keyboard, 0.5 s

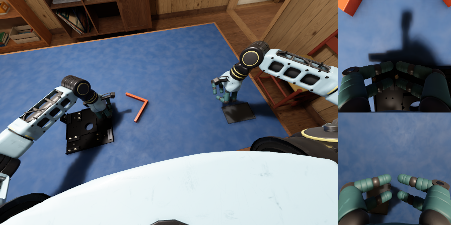R 223 502 328, -20 98 -7, -32 0 95, 10, tips 19 -13 109, 19 13 109, -19 13 109, -19 -13 109. L -310 600 301, 11 99 3, 29 0 -96, 3, tips 19 9 109, 19 -10 109, -19 -11 110, -19 11 110. Base. Camera 1370, 0 90 44, 100 0 0

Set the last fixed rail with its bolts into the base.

L> r4 middle 0 1 -1
